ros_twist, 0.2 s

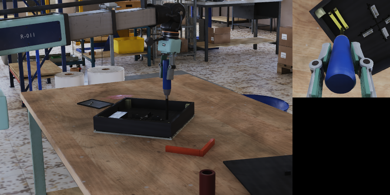R 762 205 218, -14 -3 -99, -25 97 0, 31. Base. Camera 16 -1396 583, 37 90 -25, 92 -39 -2

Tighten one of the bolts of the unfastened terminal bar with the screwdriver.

twist: {linear: {x: 0.016, y: 0.035, z: -0.025}, angular: {x: 0.00, y: 0.00, z: 0.00}}
gripper: {position: 0.022}
cmd_vel: {linear: {x: 0.000, y: 0.000}, angular: {z: 0.00}}
